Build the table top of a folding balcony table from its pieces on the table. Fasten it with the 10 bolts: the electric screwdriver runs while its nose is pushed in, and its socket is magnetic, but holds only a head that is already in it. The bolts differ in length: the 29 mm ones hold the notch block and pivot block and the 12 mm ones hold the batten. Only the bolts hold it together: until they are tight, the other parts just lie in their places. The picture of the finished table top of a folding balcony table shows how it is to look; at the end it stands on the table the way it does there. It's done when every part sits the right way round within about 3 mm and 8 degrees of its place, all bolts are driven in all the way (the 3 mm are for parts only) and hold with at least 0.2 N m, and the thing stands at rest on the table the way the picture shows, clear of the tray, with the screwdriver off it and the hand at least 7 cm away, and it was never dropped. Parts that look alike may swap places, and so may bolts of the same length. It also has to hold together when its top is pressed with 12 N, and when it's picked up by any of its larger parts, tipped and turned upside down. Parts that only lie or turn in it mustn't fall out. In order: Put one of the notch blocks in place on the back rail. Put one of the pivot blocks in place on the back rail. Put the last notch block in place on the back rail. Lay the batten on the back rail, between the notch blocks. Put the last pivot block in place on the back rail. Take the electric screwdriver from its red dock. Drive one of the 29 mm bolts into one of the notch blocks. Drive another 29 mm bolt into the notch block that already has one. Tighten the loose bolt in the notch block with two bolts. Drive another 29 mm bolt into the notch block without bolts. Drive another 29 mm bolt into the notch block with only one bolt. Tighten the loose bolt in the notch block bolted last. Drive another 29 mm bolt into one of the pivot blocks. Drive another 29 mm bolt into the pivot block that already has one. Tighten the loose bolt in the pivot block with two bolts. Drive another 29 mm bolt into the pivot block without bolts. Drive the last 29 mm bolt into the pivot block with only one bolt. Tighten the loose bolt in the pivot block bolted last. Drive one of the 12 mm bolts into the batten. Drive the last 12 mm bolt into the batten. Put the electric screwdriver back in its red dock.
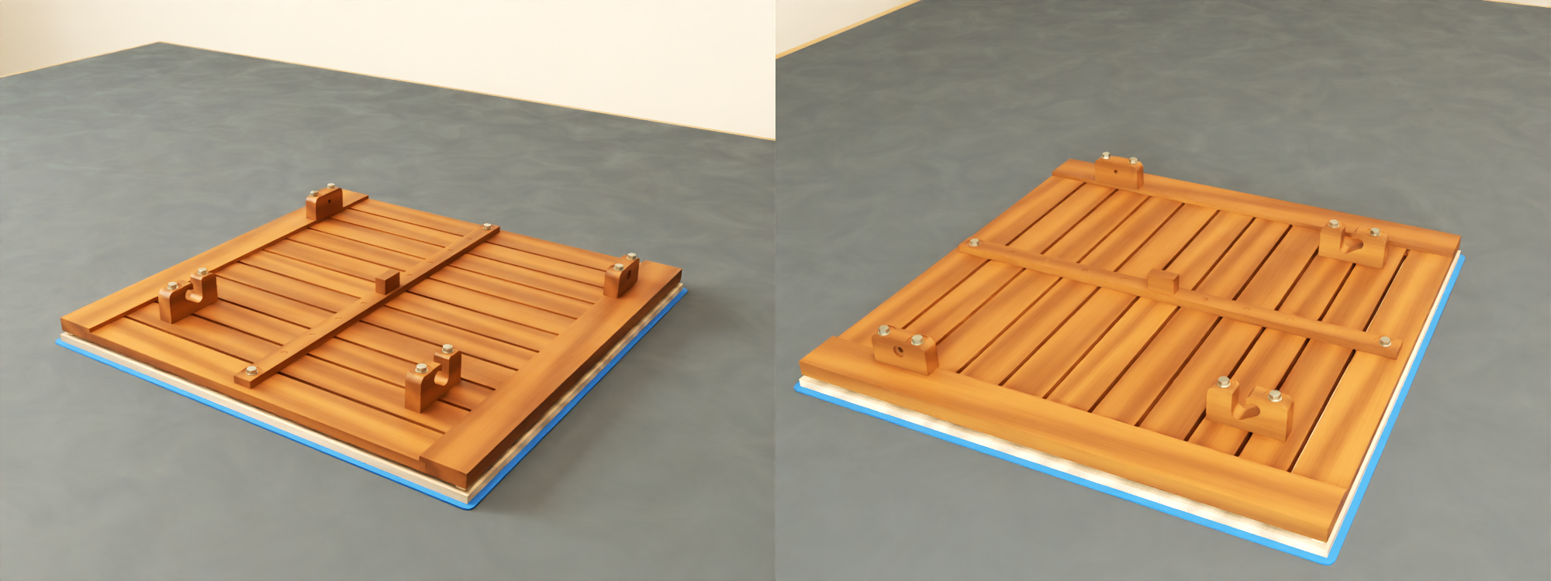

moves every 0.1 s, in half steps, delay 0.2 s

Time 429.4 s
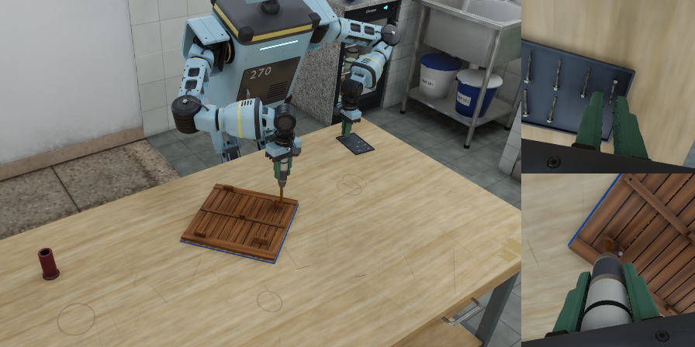C535 R525750603501600499418500443031e448700615 L598783728501600500450500587012e639697786

L495506497
L497506500
L500506500
L500506500
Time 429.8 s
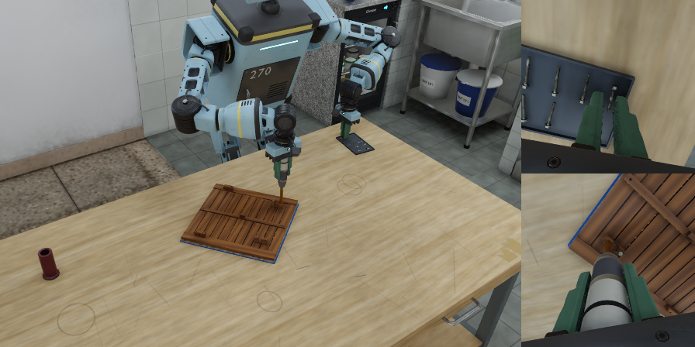C535 R525750603501600499418500443031e448700615 L597785728500600500450500586012e639698785

L499506499
L499506499
L500506500
R500498500 L500500500
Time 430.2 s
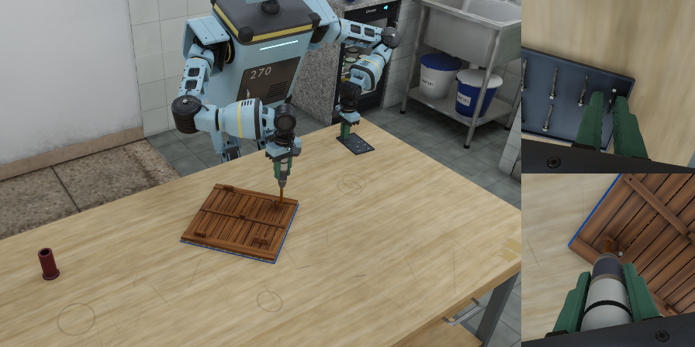C535 R525750603501600499418500443031e448700615 L597786728501600500450500586012e639699784

hold
hold
R500504500
hold
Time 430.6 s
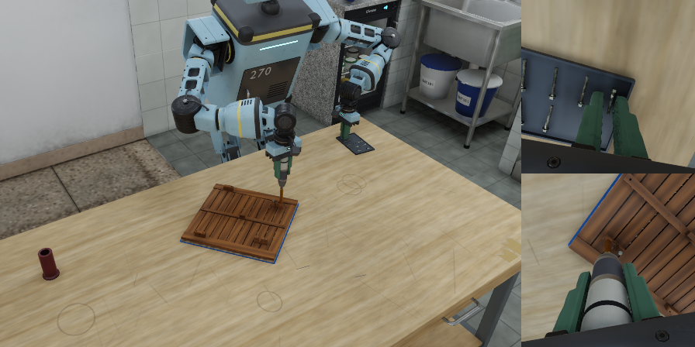C535 R525749603501600499418500443031e448700615 L597786728500600500450500586012e639699784

hold
hold
hold
hold
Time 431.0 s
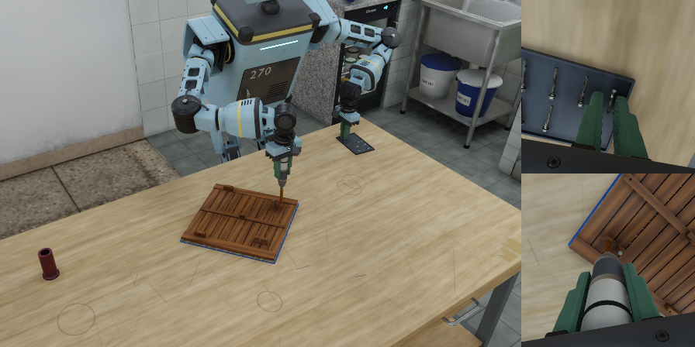C535 R525749603501600499418500443031e448700615 L597786728500600500450500586012e639699784

hold
L500498500
L501496501
L503494500
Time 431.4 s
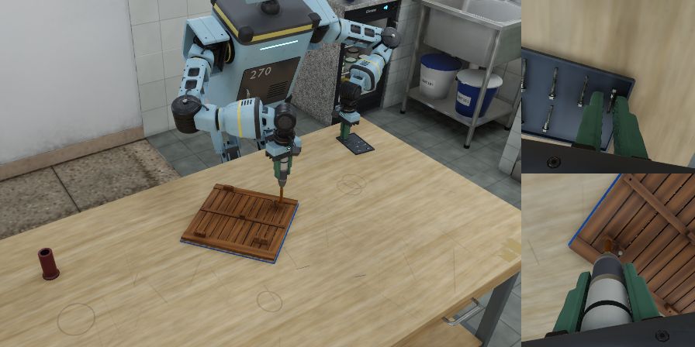C535 R525749603501600499418500443031e448700615 L597786728500600500450500586012e639699784

hold
hold
hold
hold
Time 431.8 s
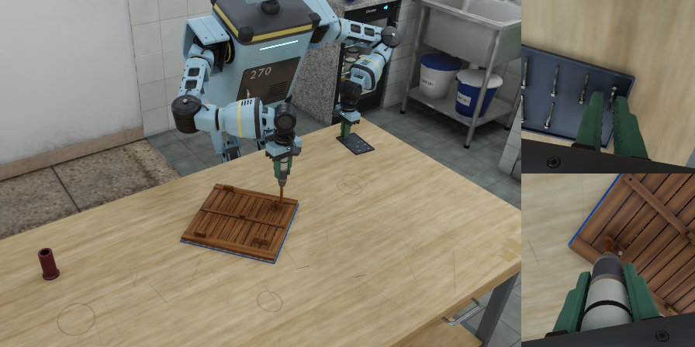C535 R525749603501600499418500443031e448700615 L597785728500600500450500586012e639698785

hold
hold
hold
hold
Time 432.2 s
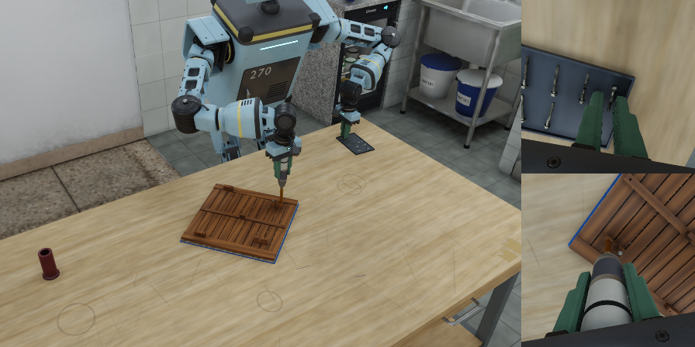C535 R525749603501600499418500443031e448700615 L597785728500600500450500586012e639698785

L502500496
L502502496
L501504499
L500506500
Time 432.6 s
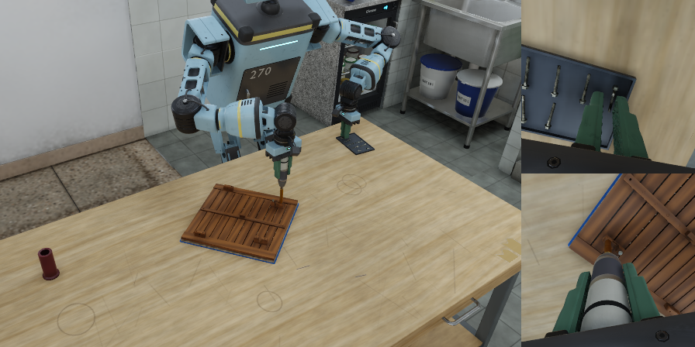C535 R525749603501600499418500443031e448700615 L597785728500600500450500586012e639698784

L500506500
L500506500
L500506500
hold
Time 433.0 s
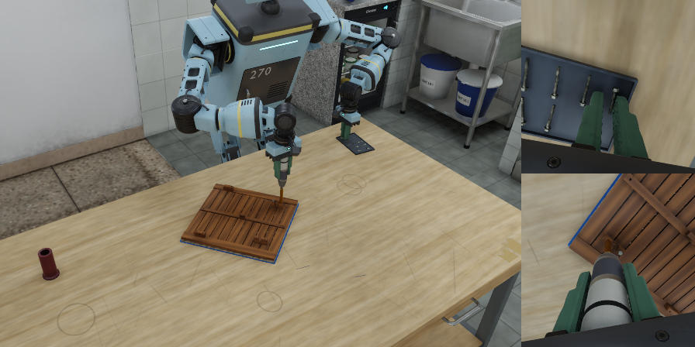C535 R525749603501600499418500443031e448700615 L597786728500600500450500586012e639699784

L500504500
L499506499
R500498500 L500500500
hold
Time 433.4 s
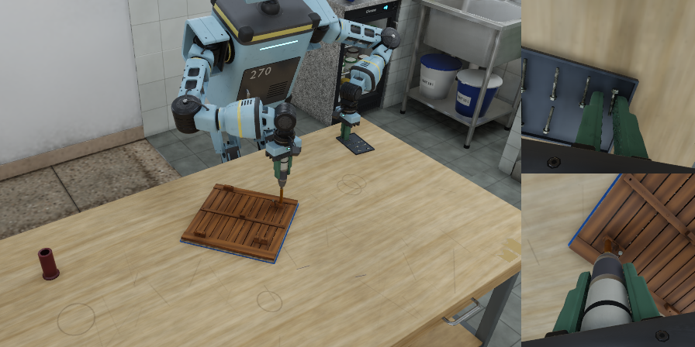C535 R525749603501600499418500443031e448700615 L597787728501600500450500586012e639699784

hold
hold
hold
hold
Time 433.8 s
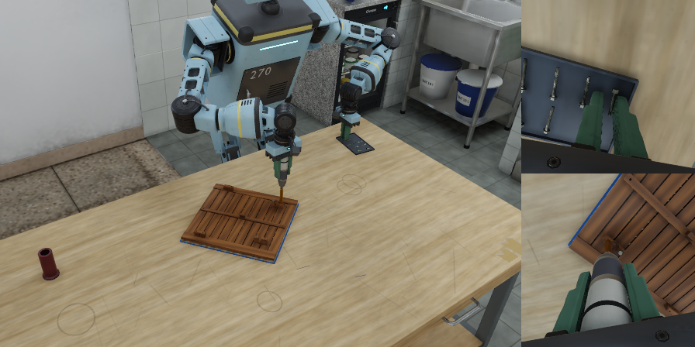C535 R525749603501600499418500443031e448700615 L597787728500600500450500586012e639699784

hold
hold
hold
hold
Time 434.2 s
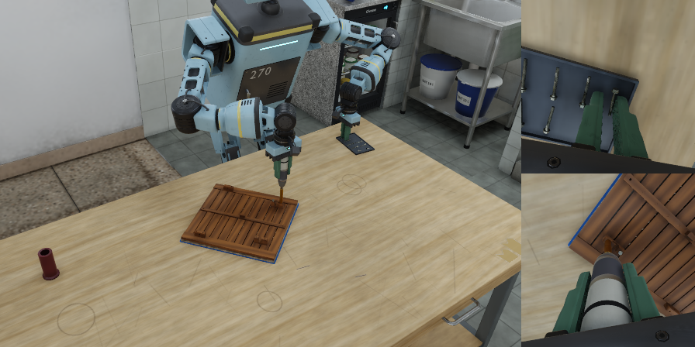C535 R525749603501600499418500443031e448700615 L597787728500600500450500586012e639699784

R500500500
R500504500
R500508500
R500514500
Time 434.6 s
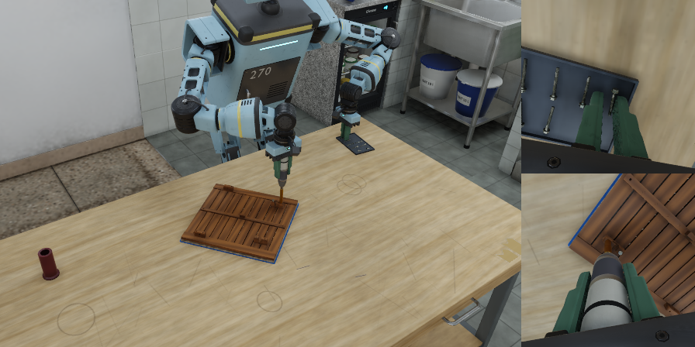C535 R525749603501600499418500443031e448700615 L597787728500600500450500586012e639699784

R500516500
hold
hold
hold
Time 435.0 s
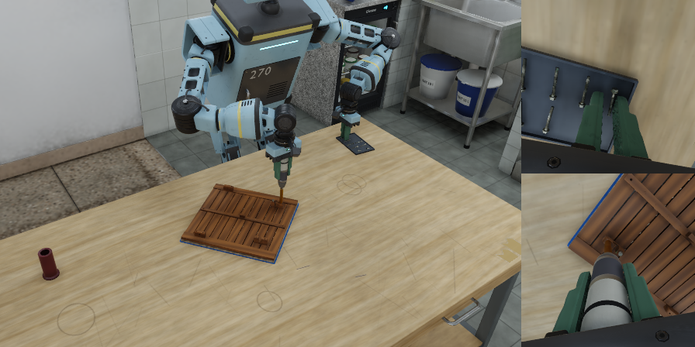C535 R525750603501600499418500443031e448700615 L597787728500600500450500586012e639699784

hold
hold
hold
hold
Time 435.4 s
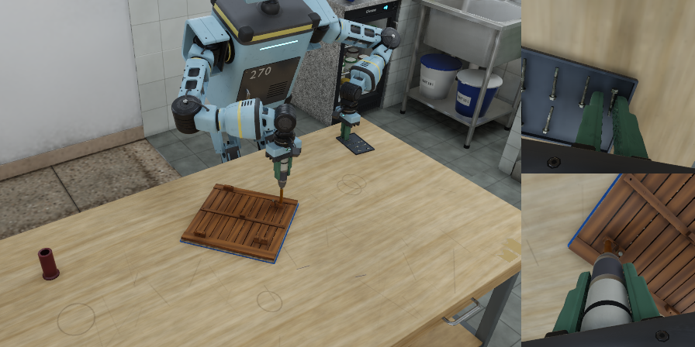C535 R525750603501600499418500443031e448700615 L597787728500600500450500586012e639699784

hold
hold
hold
hold
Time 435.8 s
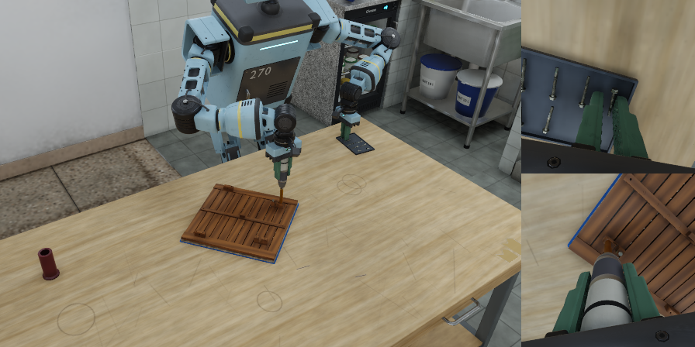C535 R525750603501600499418500443031e448700615 L597787728500600500450500586012e639699784

hold
hold
L499500499500500500488
R499508499
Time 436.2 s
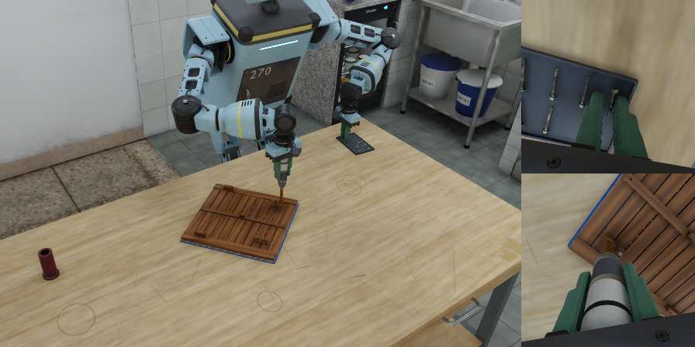C535 R525750603501600499418500443031e448700615 L597787728500600500450500586012e639699784

R500506500 L500502497
R501502499
R503500500
R503496500
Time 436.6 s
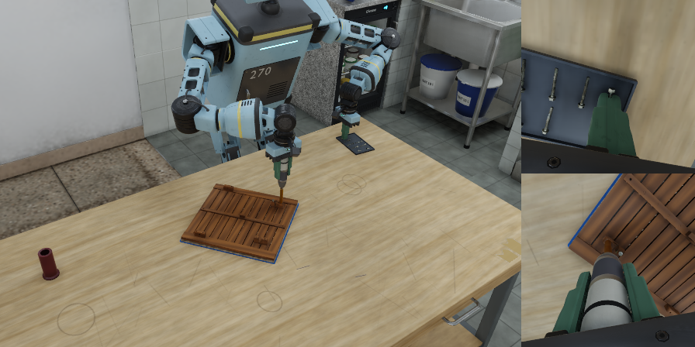C535 R525750603501600499418500443031e448700615 L597787728500600500450500586000e639699784

R503494500
R503492500
R503486500
R503484500
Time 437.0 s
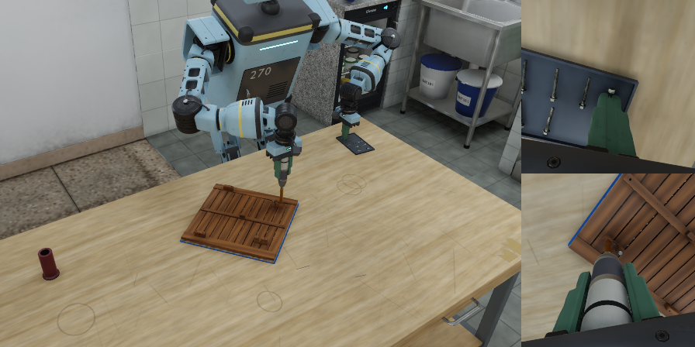C535 R525749603500600499418500443031e448700614 L597787727500600500450500586000e639699784

R500488500
R500492500
R500494500
hold
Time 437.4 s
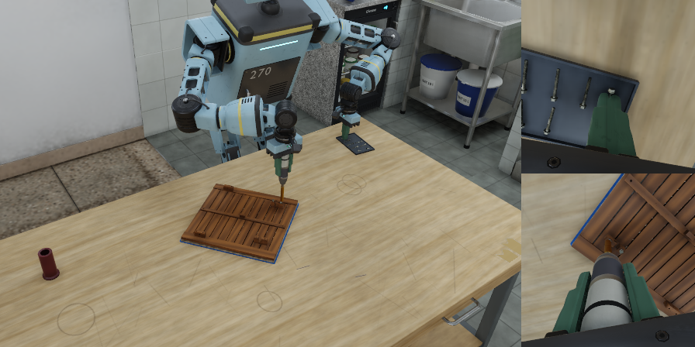C535 R525746603501600499418501443031e448699614 L597787727500600500450500586000e639699784

hold
hold
hold
hold
